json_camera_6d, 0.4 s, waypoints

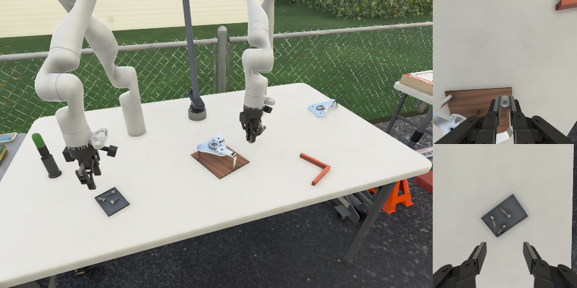R -399 109 816, 0 82 57, 13 57 -81, 61. L 141 -31 1021, 1 82 57, 59 46 -67, 15. Camera 679, 0 -82 -58
{"right": {"position": [-0.399, 0.109, 0.816], "rotation": [0.991, -0.078, 0.106, 0.132, 0.567, -0.813], "gripper": 0.061}, "left": {"position": [0.141, -0.031, 1.021], "rotation": [0.809, -0.340, 0.479, 0.587, 0.460, -0.666], "gripper": 0.015}}

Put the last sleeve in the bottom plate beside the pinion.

{"right": {"position": [-0.399, 0.109, 0.816], "rotation": [0.991, -0.078, 0.106, 0.132, 0.567, -0.813], "gripper": 0.061}, "left": {"position": [-0.022, -0.040, 1.006], "rotation": [0.810, -0.341, 0.476, 0.586, 0.462, -0.666], "gripper": 0.000}}
